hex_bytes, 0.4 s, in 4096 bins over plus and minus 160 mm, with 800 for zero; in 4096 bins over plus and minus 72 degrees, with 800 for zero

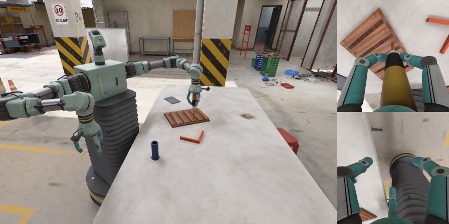R -354 533 653, 0 100 1, -73 -1 68, 96, tips 0 -56 147, 48 28 147, -49 28 147. L 192 543 1167, 3 100 -4, 25 -4 -97, 30, tips 0 25 145, 17 -12 146, -21 -12 146. Base. Camera 702, 0 47 88, 100 0 0

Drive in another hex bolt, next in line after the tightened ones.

8008008008008008005328008008008008008008008008008007FE84E800800800E47800800800800800800800800800800800800
